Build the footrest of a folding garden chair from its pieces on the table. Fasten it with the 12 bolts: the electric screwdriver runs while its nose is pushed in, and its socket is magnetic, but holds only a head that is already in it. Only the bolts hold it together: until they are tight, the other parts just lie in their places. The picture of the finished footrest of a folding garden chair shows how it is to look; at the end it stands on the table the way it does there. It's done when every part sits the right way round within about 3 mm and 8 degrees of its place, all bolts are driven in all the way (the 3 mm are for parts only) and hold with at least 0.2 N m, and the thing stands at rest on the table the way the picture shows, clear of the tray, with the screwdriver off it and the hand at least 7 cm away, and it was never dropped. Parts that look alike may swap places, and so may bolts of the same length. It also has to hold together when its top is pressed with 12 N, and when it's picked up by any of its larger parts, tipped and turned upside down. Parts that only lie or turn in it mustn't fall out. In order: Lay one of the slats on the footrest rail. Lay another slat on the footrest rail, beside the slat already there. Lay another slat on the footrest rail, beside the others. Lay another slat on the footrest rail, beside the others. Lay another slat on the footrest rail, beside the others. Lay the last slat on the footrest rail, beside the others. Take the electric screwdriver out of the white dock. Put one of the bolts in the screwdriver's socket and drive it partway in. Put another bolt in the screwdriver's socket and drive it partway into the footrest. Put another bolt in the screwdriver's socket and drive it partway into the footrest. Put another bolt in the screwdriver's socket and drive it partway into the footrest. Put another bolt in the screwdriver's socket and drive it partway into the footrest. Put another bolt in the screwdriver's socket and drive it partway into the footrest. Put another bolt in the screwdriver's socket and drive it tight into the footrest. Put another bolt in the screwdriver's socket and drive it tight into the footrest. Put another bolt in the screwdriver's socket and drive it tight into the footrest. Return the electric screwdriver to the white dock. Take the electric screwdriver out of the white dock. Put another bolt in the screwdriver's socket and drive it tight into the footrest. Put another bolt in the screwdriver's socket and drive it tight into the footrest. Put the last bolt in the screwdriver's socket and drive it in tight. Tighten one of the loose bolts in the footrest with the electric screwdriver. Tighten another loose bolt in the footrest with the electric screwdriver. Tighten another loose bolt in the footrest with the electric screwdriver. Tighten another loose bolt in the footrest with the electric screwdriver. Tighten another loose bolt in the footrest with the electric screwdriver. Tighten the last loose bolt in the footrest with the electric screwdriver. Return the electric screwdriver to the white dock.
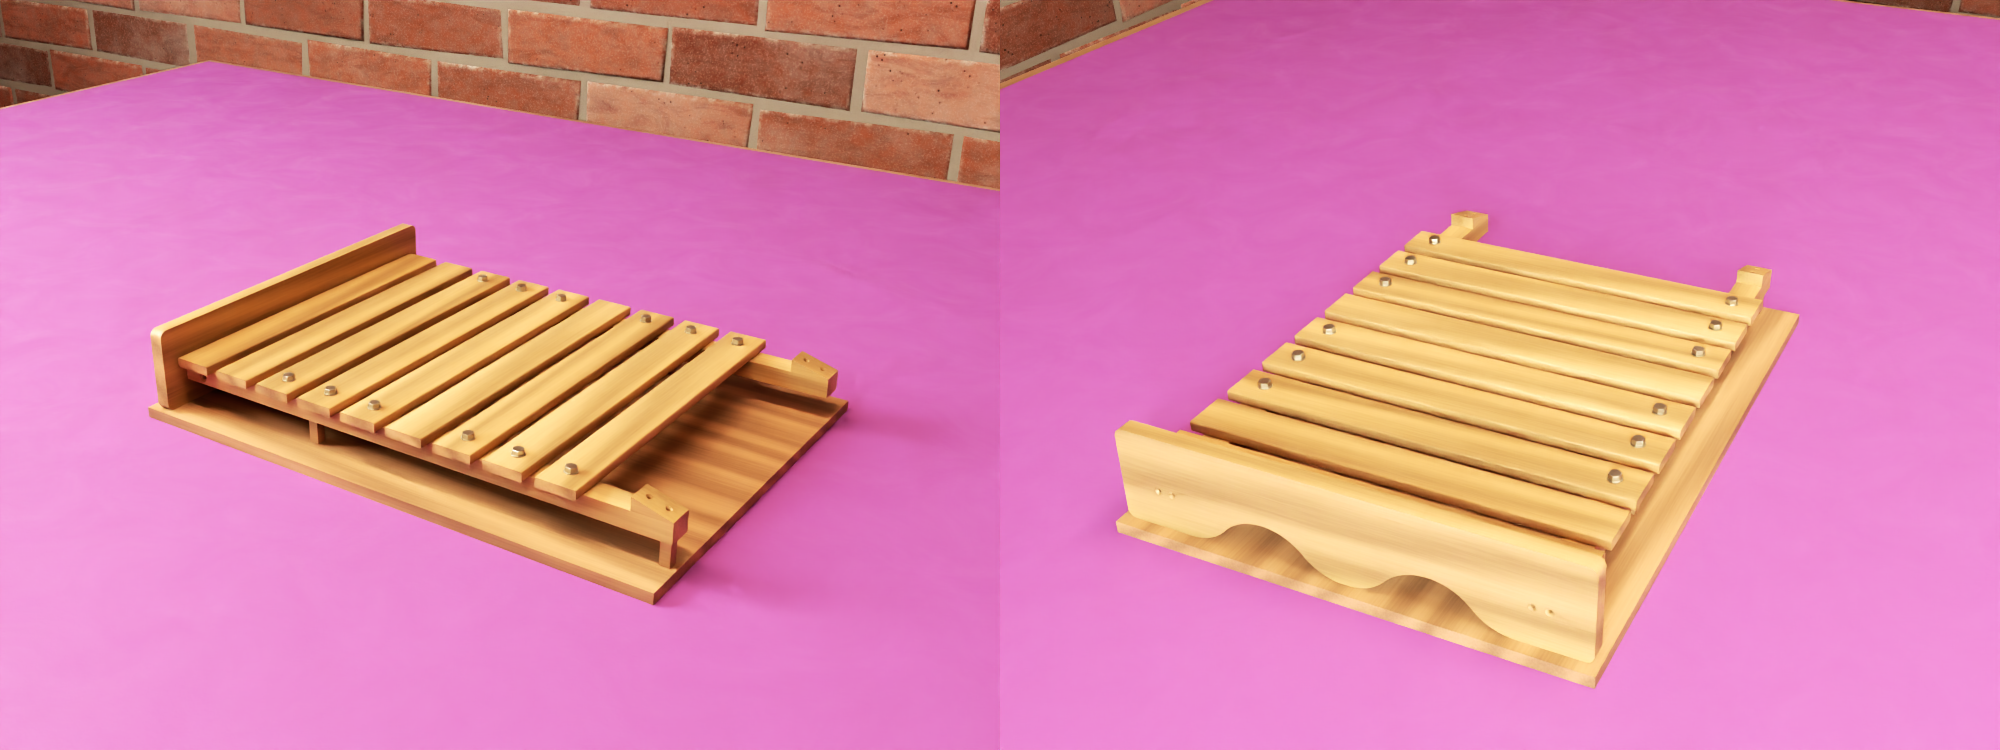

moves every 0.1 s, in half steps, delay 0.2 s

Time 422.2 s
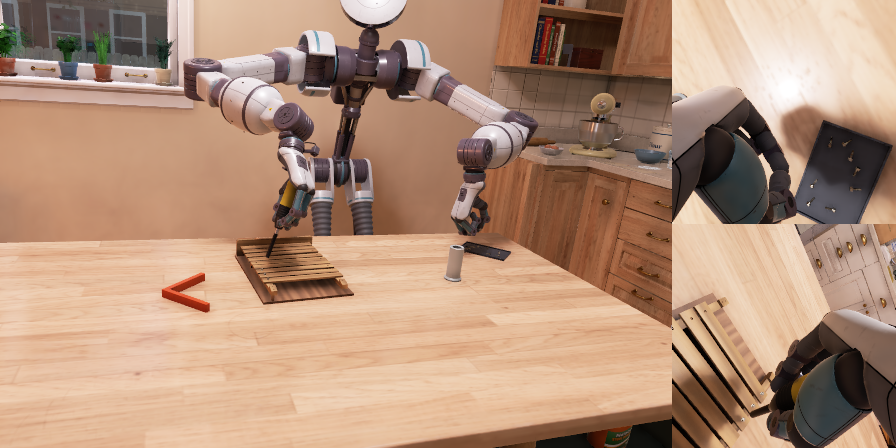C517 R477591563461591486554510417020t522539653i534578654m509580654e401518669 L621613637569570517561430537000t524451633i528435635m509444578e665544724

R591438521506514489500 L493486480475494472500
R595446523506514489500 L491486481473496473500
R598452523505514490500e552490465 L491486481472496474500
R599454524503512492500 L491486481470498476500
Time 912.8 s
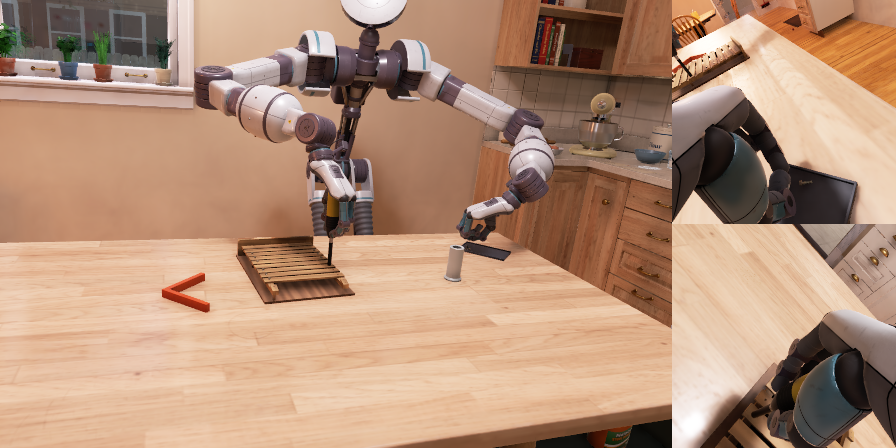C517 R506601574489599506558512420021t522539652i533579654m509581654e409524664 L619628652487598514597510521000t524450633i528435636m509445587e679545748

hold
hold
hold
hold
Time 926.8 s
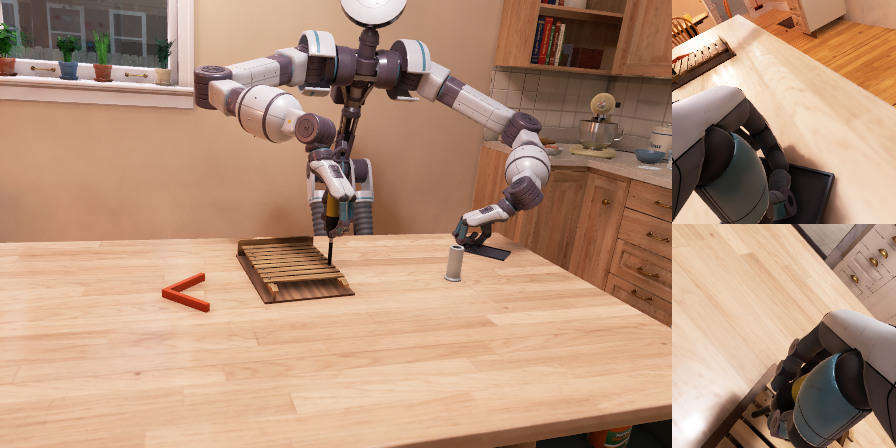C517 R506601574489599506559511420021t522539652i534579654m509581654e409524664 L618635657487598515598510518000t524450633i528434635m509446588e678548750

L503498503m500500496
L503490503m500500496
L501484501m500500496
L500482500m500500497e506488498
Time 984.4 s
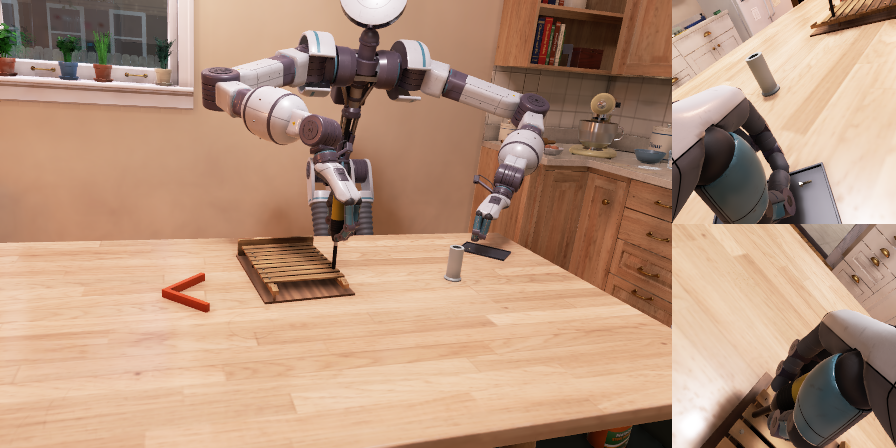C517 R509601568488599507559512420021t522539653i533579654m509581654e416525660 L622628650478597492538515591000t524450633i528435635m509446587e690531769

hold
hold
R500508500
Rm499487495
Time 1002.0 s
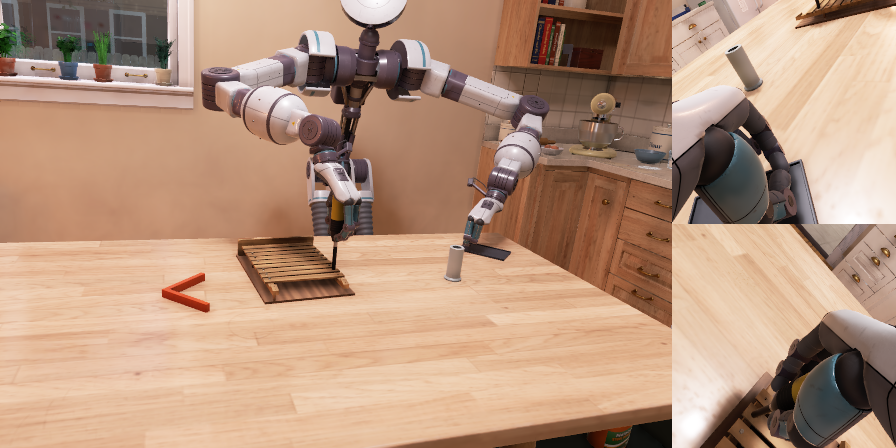C517 R509601567489599507559512420021t522539653i534579654m509581654e416525660 L617632652480598498541510591000t524451633i528435635m509446580e689532766

hold
hold
hold
hold
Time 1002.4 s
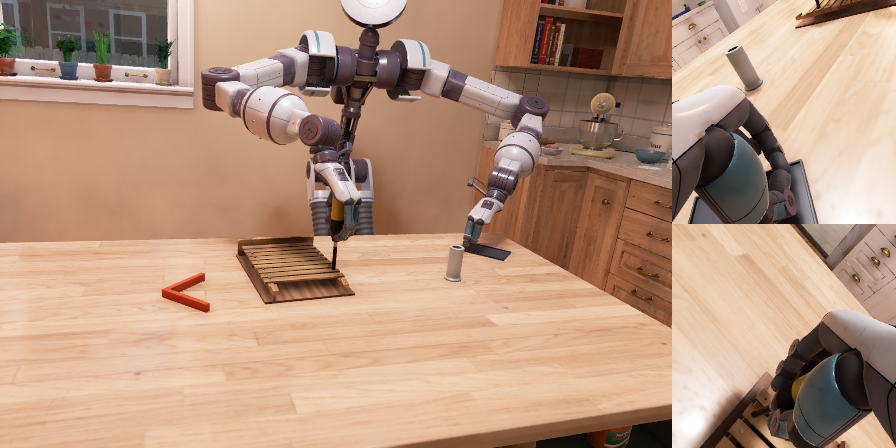C517 R509601567488599507559512420021t522539653i534579654m509581654e416525660 L617632652480598498541510591000t524451633i528435635m509444579e689532766

hold
hold
hold
R505498503496500504500 L499490499
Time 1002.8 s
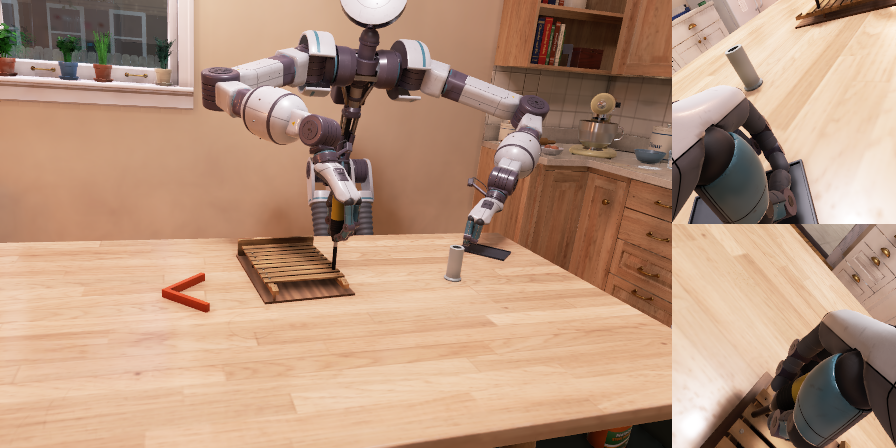C517 R509601567488599507559512420021t522539653i534579654m509581654e416525660 L617632652480598498541510591000t524451633i528435635m509444579e689532766

R512498508492500509500 L500478497500502500500
R518500514488500516500 L499466493500506492500
R522502518483500520500 L497460487502512482500
R523504520480500523500 L493458480502516472500
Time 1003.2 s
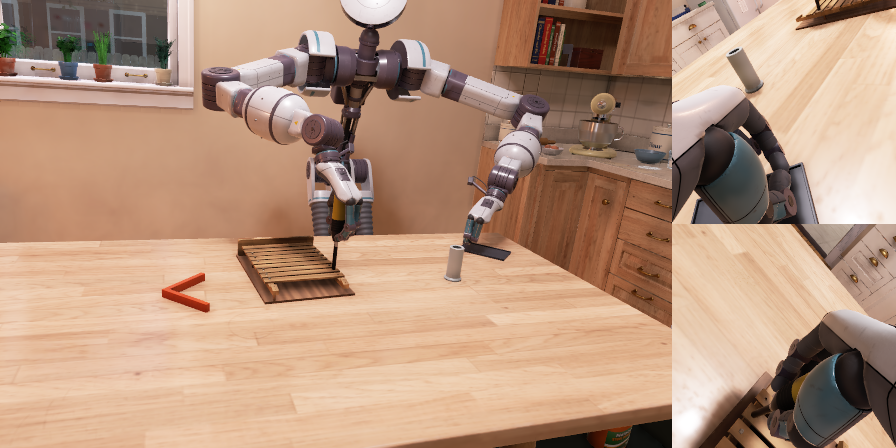C517 R510601568484599504558513420021t522539653i534579654m509581654e417524659 L617629652481598498542510590000t524451633i528435635m509444579e689531766

R524506518482500524500t503523492 L494464478502518466500
R523506517483500523500 L496470480501516465500
R522508515482500522500e529498485 L494470478501516465500
R516506512486500518500 L493472477498514464500e490482453
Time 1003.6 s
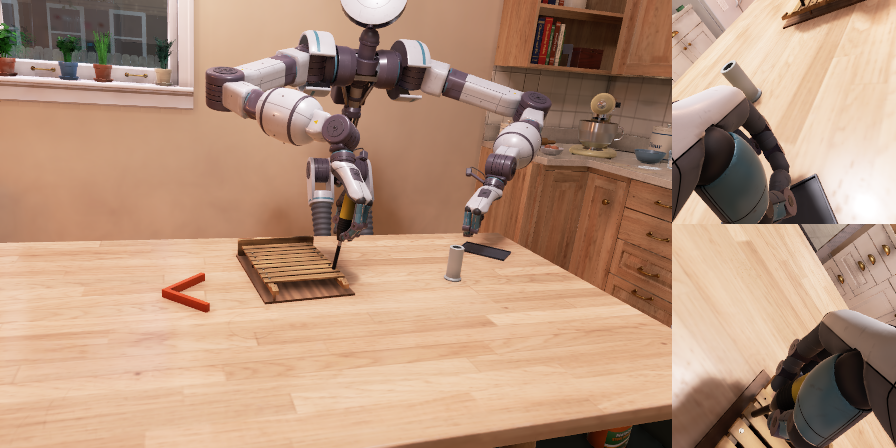C517 R514602571469595492556512418021t522539653i534579654m509581654e421525657 L617622648500600499552500585000t524450633i528435635m509444579e688528759

R511504509491500511500 L492472473497512463500i500503499
R505496503i498492497 L493474471494510463500
R503490503t502523492 L495476473491510463500
R504480504501500499500 L496478474488508462500t501496497
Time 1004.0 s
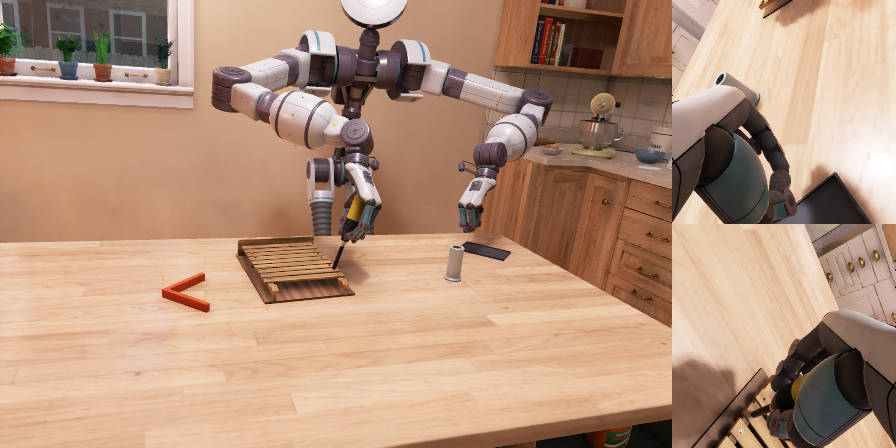C517 R517603573459590485555511417021t522539653i534579654m509581654e424525655 L617616643524597496559489580000t524451633i528435635m509444579e686525749

R507472507503500497500 L493478474487506464500
R514460504 L495478473485506465500
R521450500 L493478471482506465500
R537434499502504496500 L493480471481504466500e480506462
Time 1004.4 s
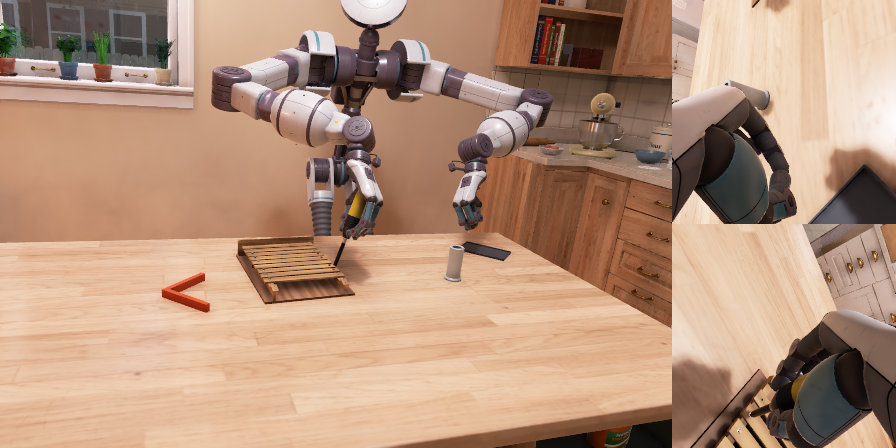C517 R518599574460591486555511417021t523539653i533579654m509581654e424523655 L617611637547587486559481579000t524451633i528435635m509444579e682525742

R555422505503512492500 L492482470478502466500
R573418510502516487500e548472476 L493482471475502469500
R587428516502518487500 L492486475473502470500
R592434522503518489500 L493486474472502471500
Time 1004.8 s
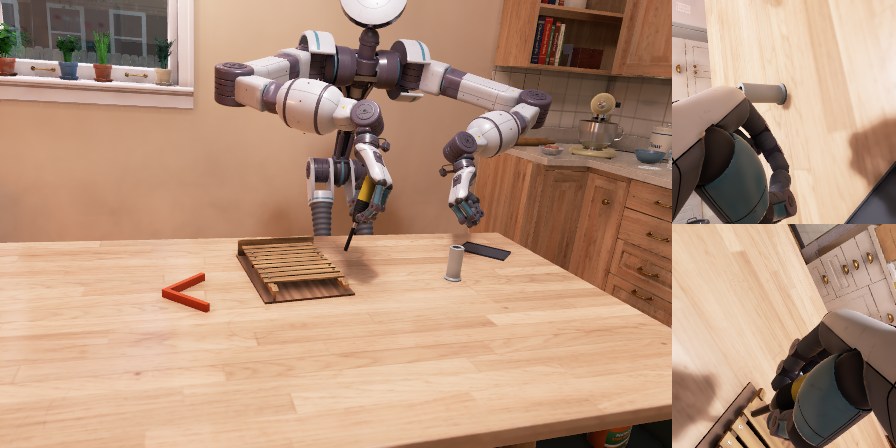C517 R526586574463592489551510415021t523539653i533579654m509581654e430518651 L616606630565571474556479580000t524451633i528435635m509444579e678527735

R593438527505518488500e571484477 L492486473470500473500e477524475
R590444529503516489500 L492488473470500476500
R590448532503516489500 L492490475469500477500
R590456535503516492500t501522493e573488483 L493494480466500480500
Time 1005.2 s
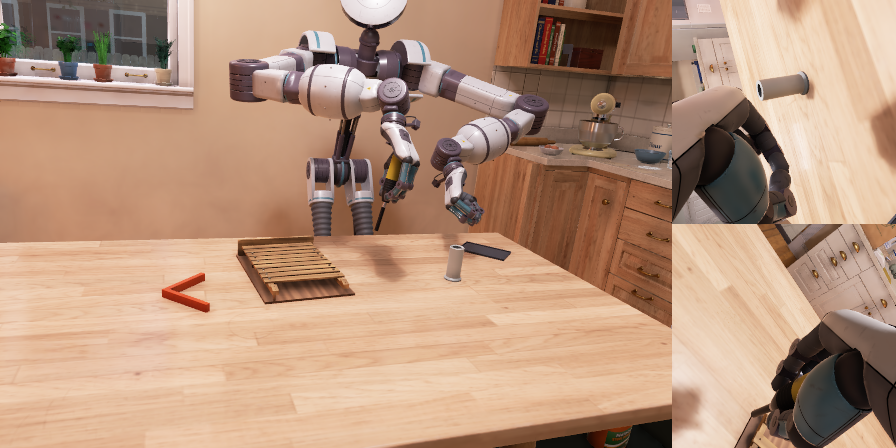C517 R545573579471595495541508409021t523539653i533579654m509581654e443515647 L615602624576552461553485584000t525450633i528435636m509444579e674532731

R593458535503516492500 L496490480464500481500
R597460537503514492500 L496490480464502481500e481530488
R598464538503514492500 L494492481463502482500
R597466540502514490500t501522492e585488494 L491492481463502485500
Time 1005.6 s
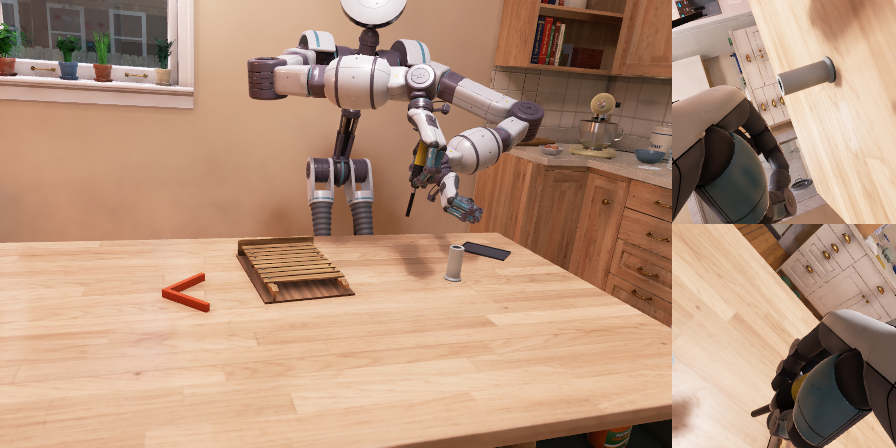C517 R564564585477597501531508405021t523539653i533579654m509581654e459514643 L614599619582532452551498586000t525450633i528435636m509444579e670539728

R597470543502516490500 L490492482464500487500
R597476545503516492500e588490499 L488486484472502490500
R599482548503516492500 L485486489483502493500
R598484550503516492500 L489486491
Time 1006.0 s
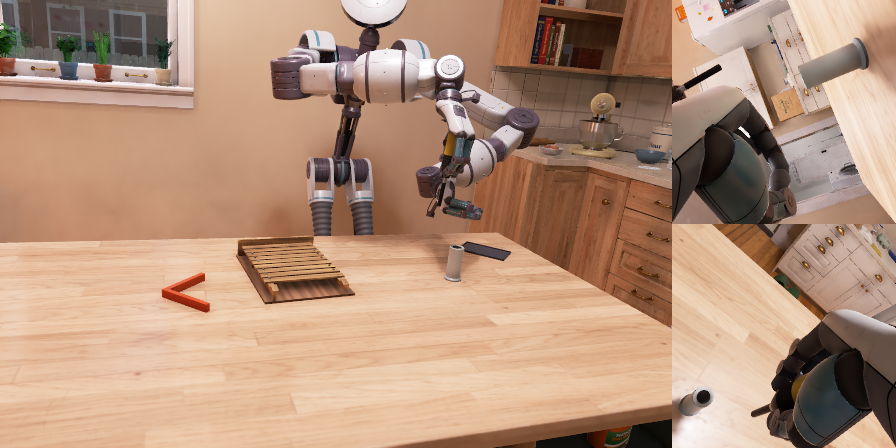C517 R584558593484599505521508403021t523539653i533579654m509581654e476512642 L612596615584511446552515584000t525450632i528435636m509444579e666545726

R598488552505518490500e592500510 L493492495
R589500555503518492500 Lt500498499e499496493
R582510556502516493500 Lm500500501
R558516547502512496500 Lm500501502
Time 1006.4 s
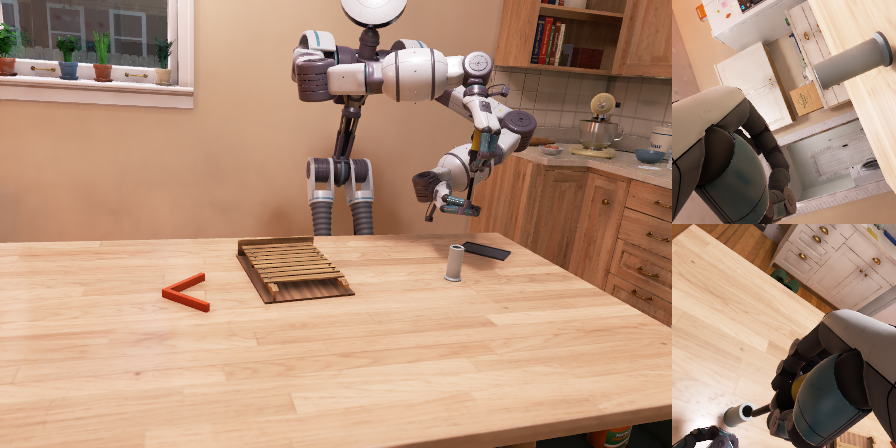C517 R604556603491599510510511401021t523539652i533579654m509581654e494512644 L610594613583507445553518583000t525449632i528435636m509444579e665545724

R533520535
R512512516t500522493 Lt500498500m500501502
R501506507
hold
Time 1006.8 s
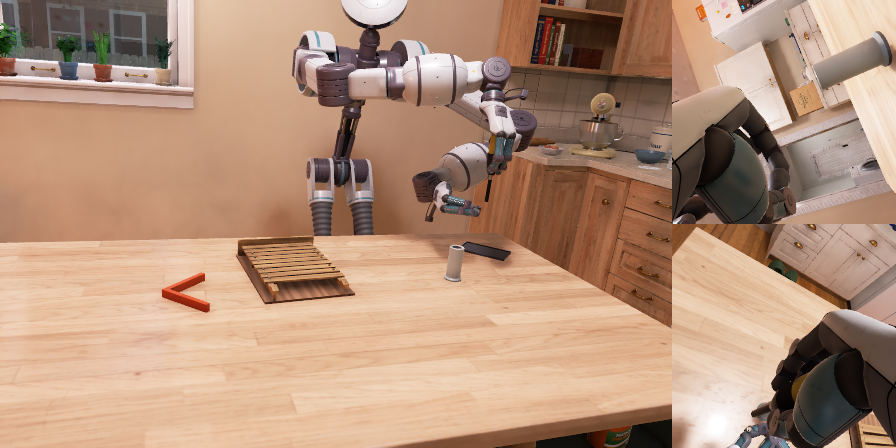C517 R615560612493599511503512401021t523539652i533579654m509581654e503515646 L611594613583507445553518583000t525450632i528435636m509445581e665545724

Rt500522492i499492498
R500498500501500499500
hold
Li501504498
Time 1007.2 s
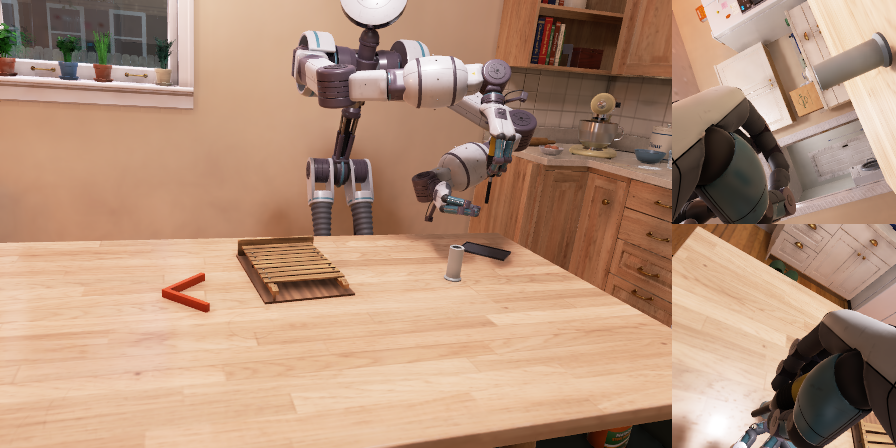C517 R615560612494599511503512401021t522539653i533579654m509581654e502516646 L610594613583507445553517583000t524449632i528435636m509445582e665545724

R500496500
hold
hold
hold
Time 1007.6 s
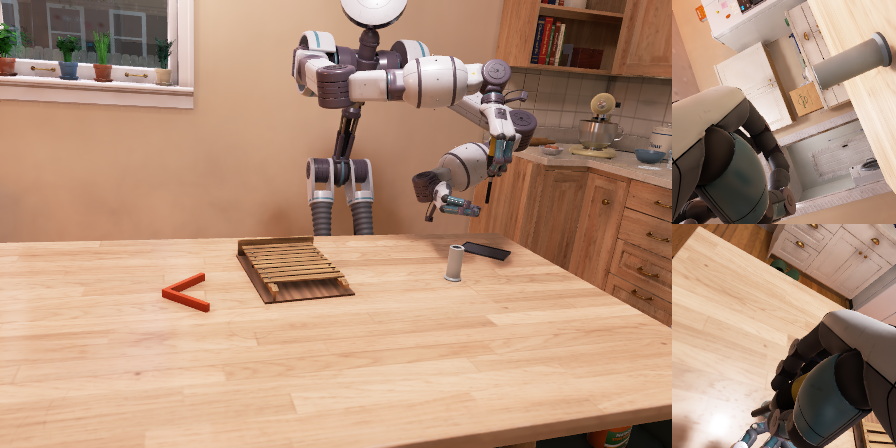C517 R615560612494599512503512401021t522539652i534579654m509581654e502516646 L610594613583507445553517583000t524449632i528435636m509445582e665545724

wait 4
Li501504497
hold
hold
Rm499486494
hold
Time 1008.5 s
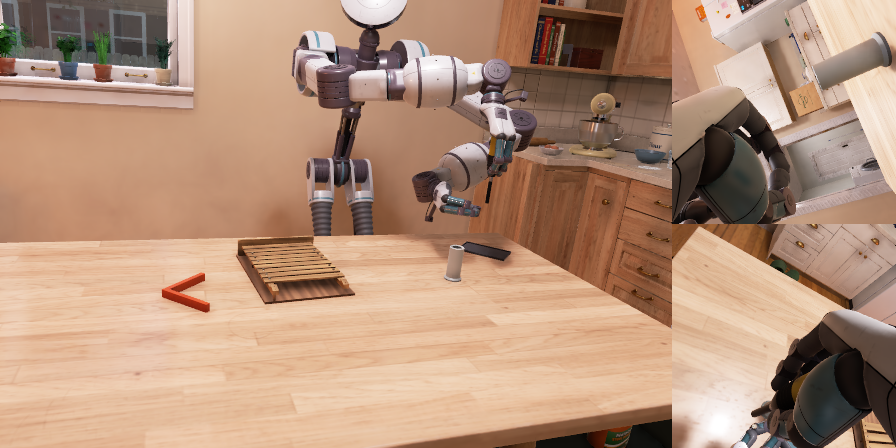C517 R615560612494599512503512401021t522539652i534579654m509581654e502516646 L610594613583507445553517583000t524449632i528435636m509445582e665545724

R497500503500502500500
R488508505501510499500
R483512507501518499500e494506500
R483514507501524499500
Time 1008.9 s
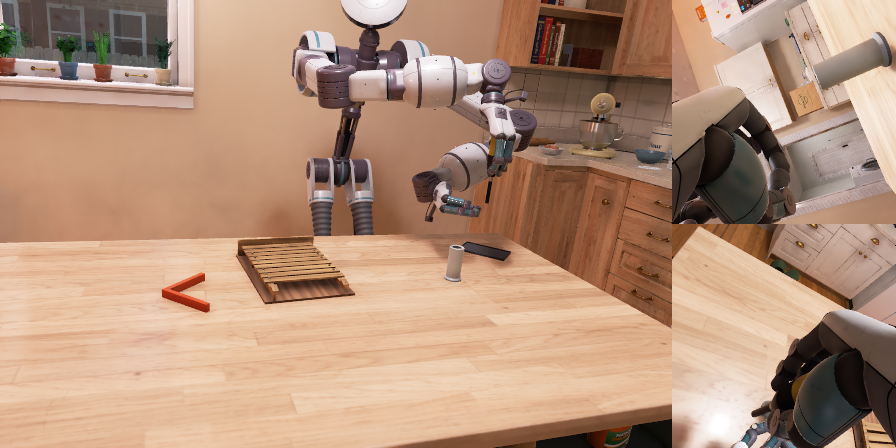C517 R614561612494599512502512401021t522539652i534579654m509581654e502516646 L611594613583507445553517583000t524449632i528435636m509445582e665545724

R488508505500528500500e508498503
R493510504501530501500e515486502
R496508501501528501500e517472501
R497506500500524500500e514474501
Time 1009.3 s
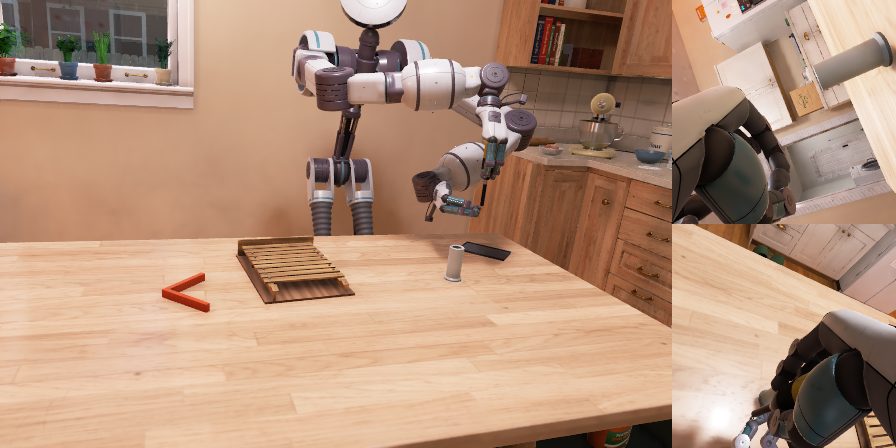C517 R611564614498599514485513402021t522539652i534579654m509581654e503517646 L610594613583507445553517583000t524449632i528435636m509445582e665545724

R497504500500520500500e513480502
R497502500500516500500e511480501
R497502500499510501500
R497502500499506501500
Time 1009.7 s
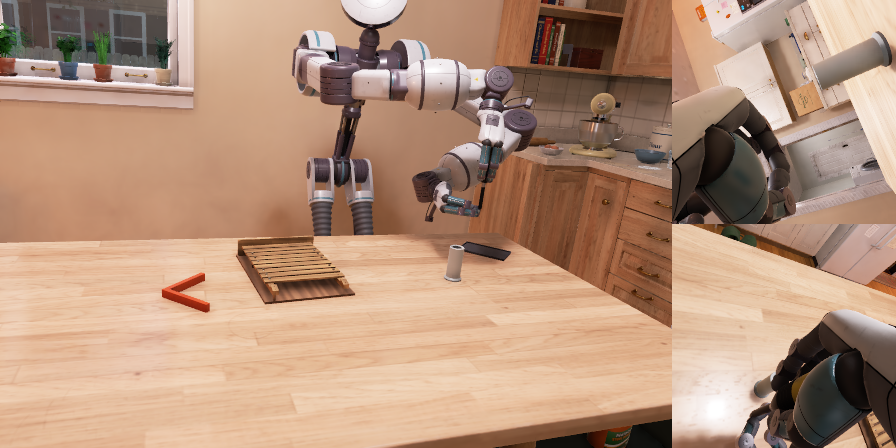C517 R611565614500599515469514406021t522539652i534579654m509581654e505512646 L611594613583507445553517583000t524449632i528435636m509445582e665545724

R499502499500506500500
L500498500t501498500
R499502499
R497502500500502500500
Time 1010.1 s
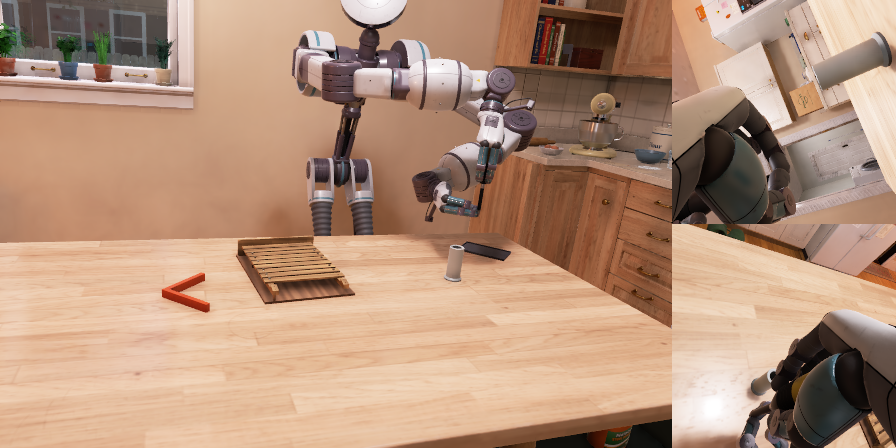C517 R611566614501599514464514408021t522539652i534579654m509581654e505512646 L611594613583507445553517583000t524449632i528435636m509445582e665545724

R497504500
R500504500
R500504500e503496500
R499506501
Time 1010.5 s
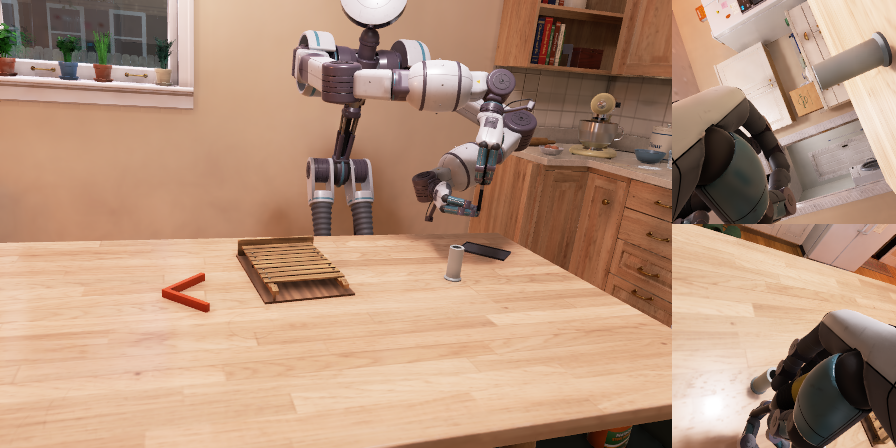C517 R610567613501599514463514408021t522539652i534579654m509581654e505513646 L610594613583507445553517583000t525449633i528435636m509445582e665545724

R499506501
R499508501
R500508500
hold
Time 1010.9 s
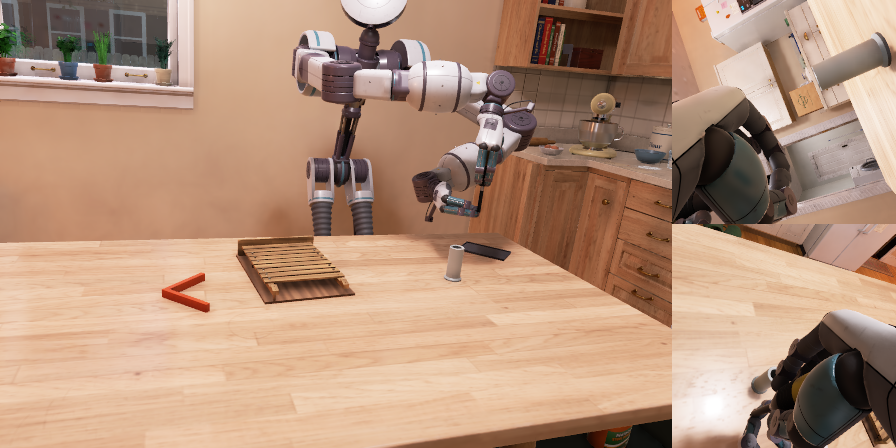C517 R610568614501599514463514408021t522539652i534579654m509581654e505513646 L610594613583507445553517583000t526450633i528435636m509445582e665545724

hold
R497502500
hold
hold
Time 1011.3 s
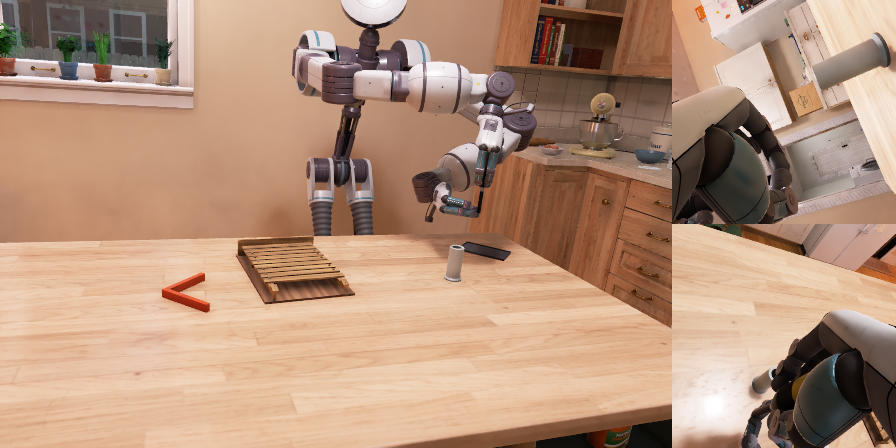C517 R610568613501599515463514408020t522539652i534579654m509581654e505513646 L610594613583507445553517583000t526450633i528435636m509445582e665545724

hold
R500500500
R500498500
R500496500
hold
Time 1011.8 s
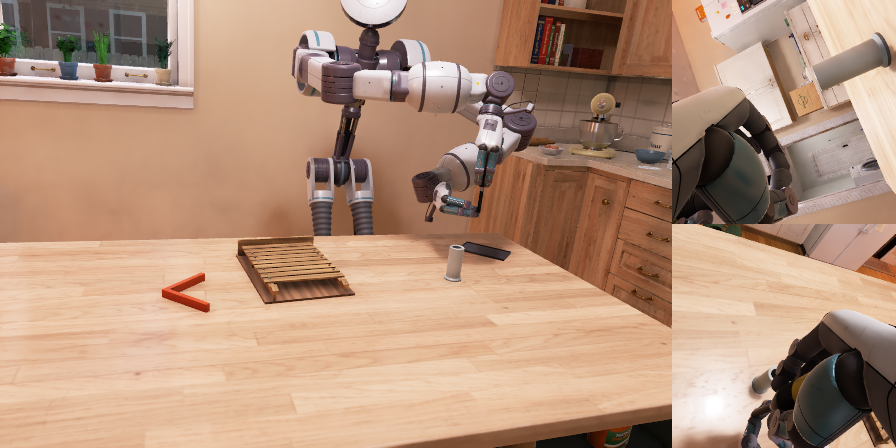C517 R610568613501599515463514408021t522539652i534579654m509581654e505513646 L610594613583507445553517583000t526450633i528435636m509445582e665545724

hold
hold
Lt499498499
hold
Rt499522493
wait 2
Rt500522492
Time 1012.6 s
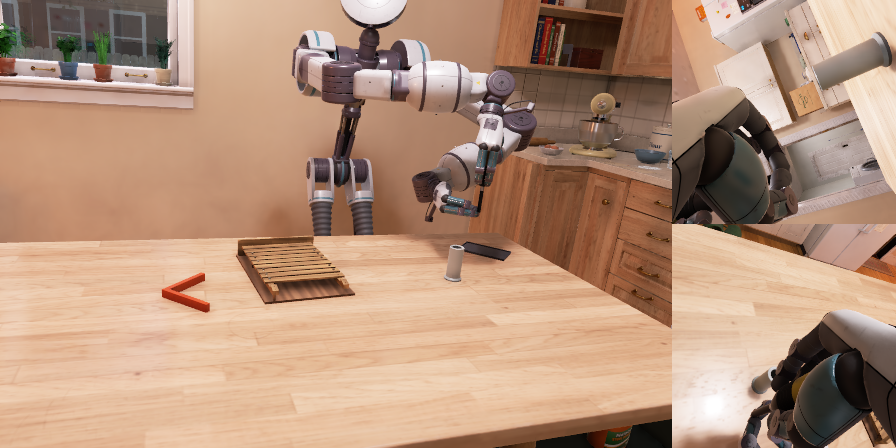C517 R610568613501599515463514408021t522539653i534579654m509581654e505513646 L610594613583507445553517583000t526450633i528435636m509445582e665545724

L500500500
L500502500t499499500m500500501
L500504500i500503498m500500502
L500506500
L500510500m500500503
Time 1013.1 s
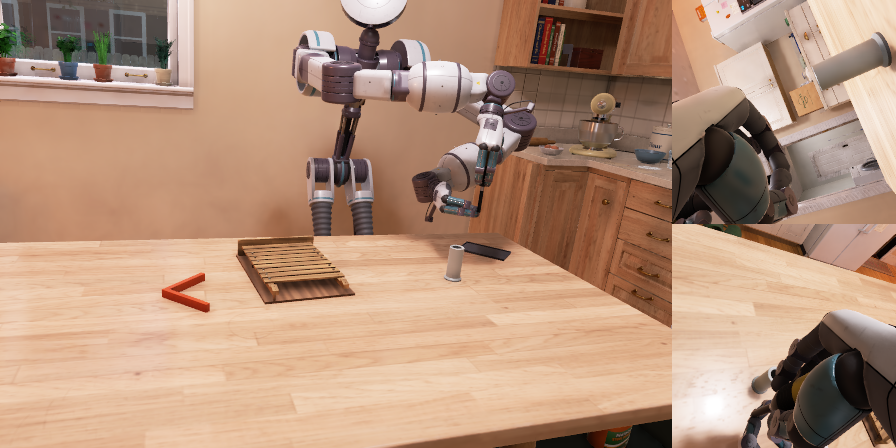C517 R610568613501599515463514408021t522539652i534579654m509581654e505513646 L610594613583507445553517583000t525450633i528435636m509445582e665545724

L499514501
L497518503m500500502
L493518507t500499499i500502499m500500502
R500494500499500501500 L484518512
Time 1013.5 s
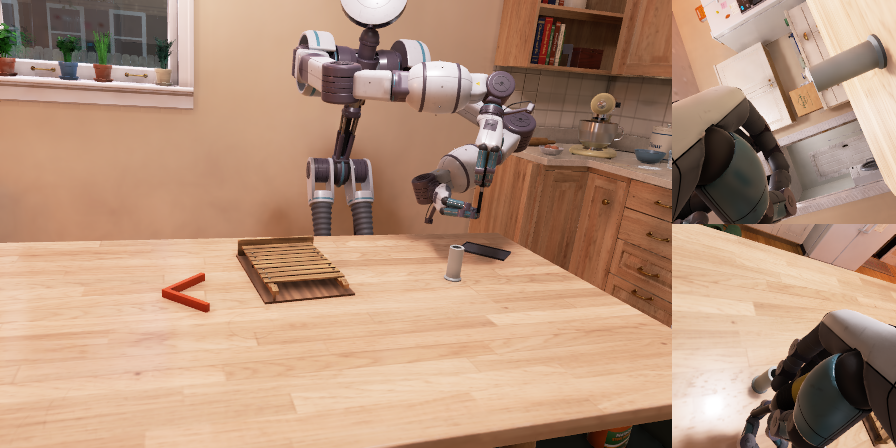C517 R610568613501599515463514408021t522539652i533579654m509581654e505513646 L610596613583507445553517583000t524450634i528435636m509445585e664546724

L481514512t500499499i500501500m500500502
Li500501500
Li500500499
Li500500499m500500501
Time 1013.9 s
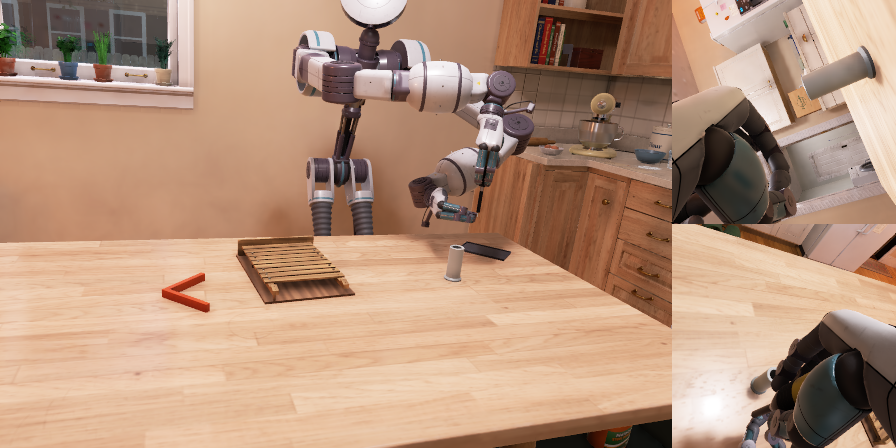C517 R610568613500599514463513408021t522539652i534579654m509581654e506513646 L608599615583507445553517583000t524451633i528436635m509446587e662549724

Li500500499
Li500501500
hold
hold
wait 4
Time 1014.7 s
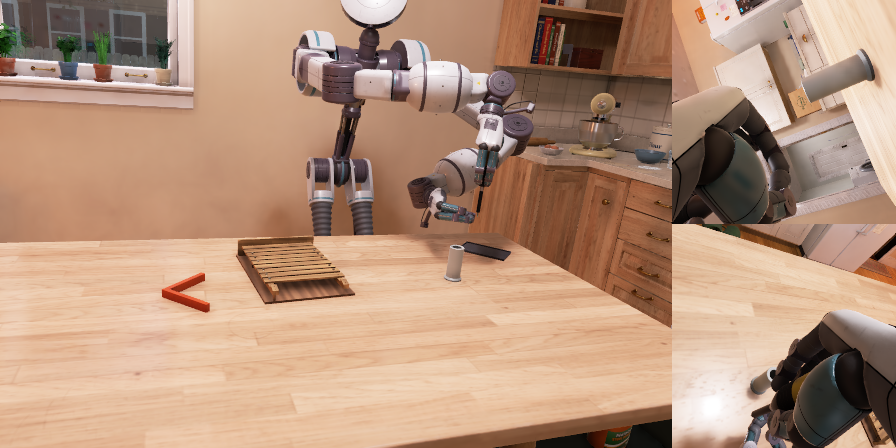C517 R610568613500599514463513408021t522539652i534579654m509581654e506513646 L608599615583507445553517583000t524450633i528436635m509446588e662549724

hold
hold
hold
hold
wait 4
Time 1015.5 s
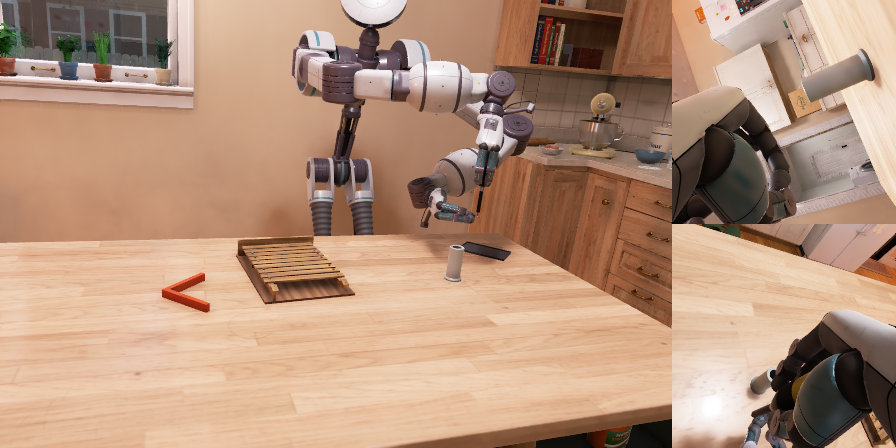C517 R610568613500599514463513408021t522539652i534579654m509581654e506513646 L608599615583507445553517583000t524450633i528436635m509446588e662549724

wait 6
R497494497
R494486490
R480478475504496499500 L504498504
R461472457510488496500 L512498511500498500500
R438476443513482494500e425488481 L524494518505494503500e518488514
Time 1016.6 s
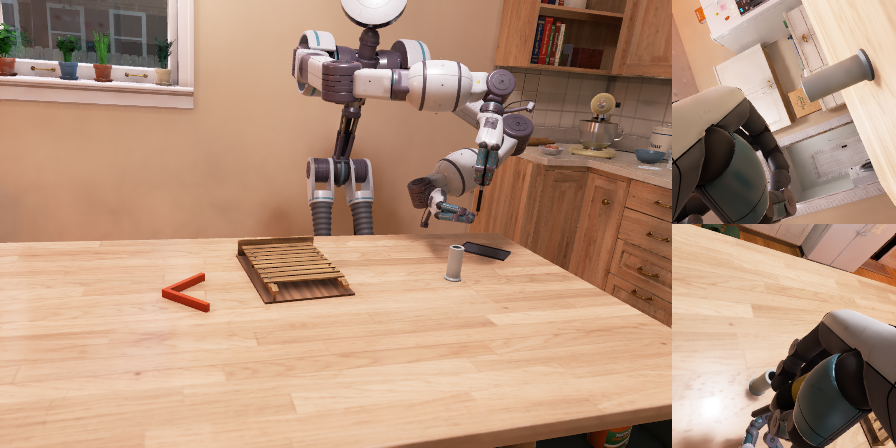C517 R609566611500599515464514408021t522539652i534579654m509581654e504512646 L608599615583507445553517583000t524450633i528436635m509446588e663549724

R419484439516476491500 L535484528514486506500
R406494439515474490500 L543472537521480511500
R401500443512474489500e386510489 L547468544523476517500e531470526
R401508446509476492500i498492498 L554466548523476520500
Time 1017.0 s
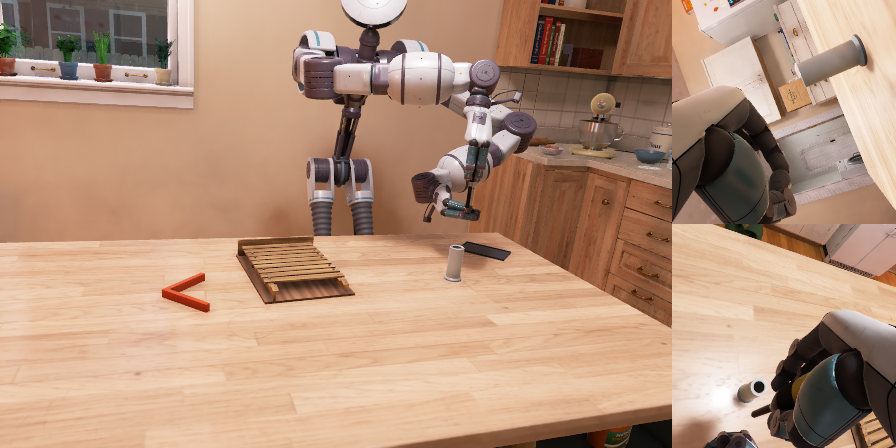C517 R594563600502597525479525405021t522539652i534579654m509581654e487511643 L615597620587515453546513588000t524450633i528436635m509446588e667546728

R402510448506478492500 L559462552521474521500
R404516449505480493500e402514504 L563460556520474522500e537468542
R406516452502482493500 L562458555517474525500
R406518452500482494500 L563456556514474528500
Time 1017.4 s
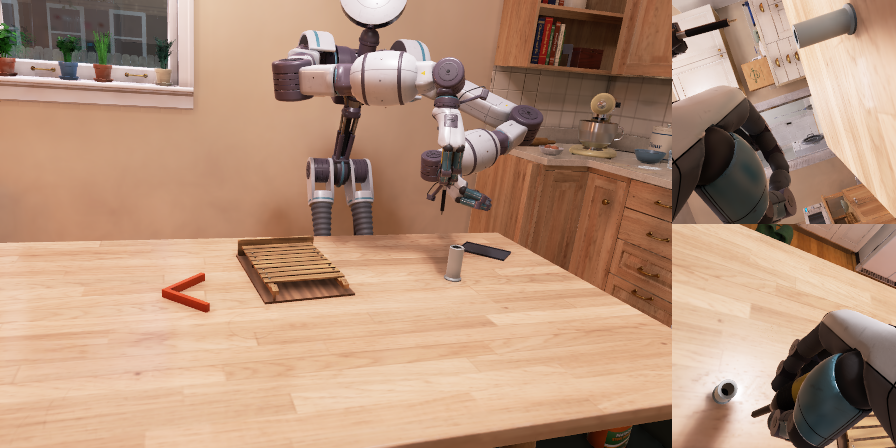C517 R574565590503595530496530405021t522539652i533579654m509581654e466514643 L626591631590533471530504595000t524450633i528436635m509446588e675539736

R405524453500484494500e414514512 L565458558512474529500e538462557
R403524455498484494500 L565454558510476529500
R405524456496484496500 L565452558507476532500
R405530456495484497500e425514521 L564456560505478533500
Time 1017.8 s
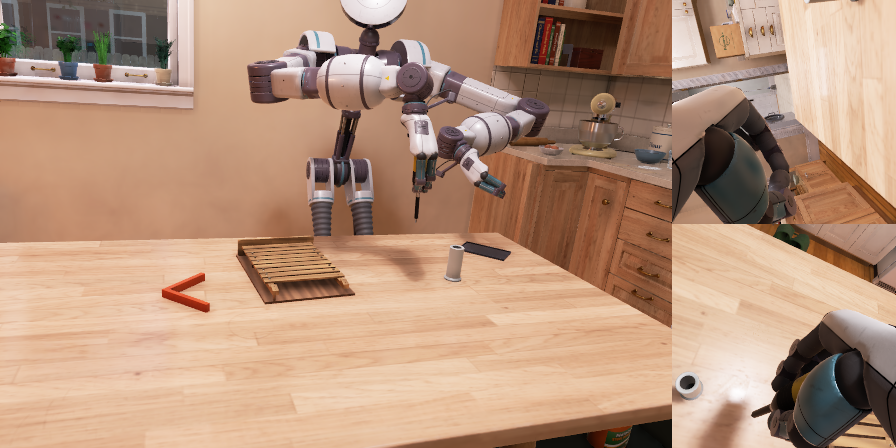C517 R555570581503595530509530405021t522539652i533579654m509581654e449517645 L639583643585552489513499599000t524450633i528436635m509446588e683531747

R405532456493484498500 L566456559505478533500
R403536457492482500500 L566456556502480533500
R404542462490482501500e432514526 L565458555501480534500e529454590
R409542463486482502500 L561460553498482534500
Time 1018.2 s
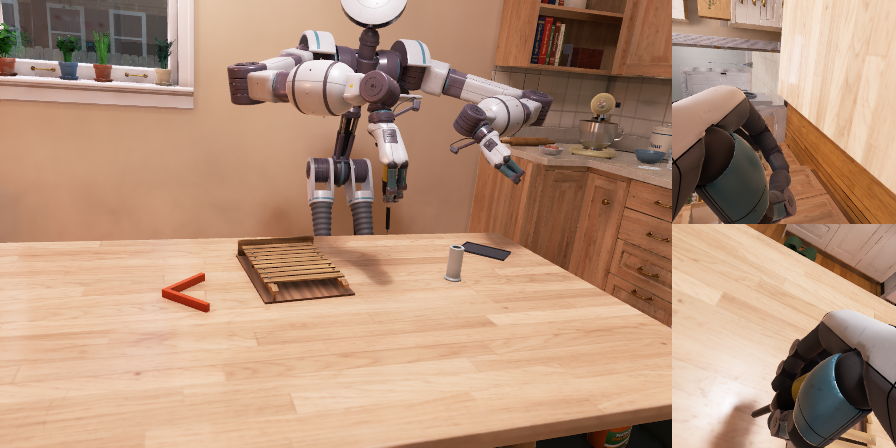C517 R536577572501597526521525406021t522539652i533579654m509581654e435520650 L652575655572570502499497600000t524450633i528436635m509446588e690524764

R414542467484482503500 L556462551497482535500
R421550471484482506500 L555468550497484535500
R429552472485484508500e460512522 L555470547495484537500
R446552478487488506500 L553472544494486535500
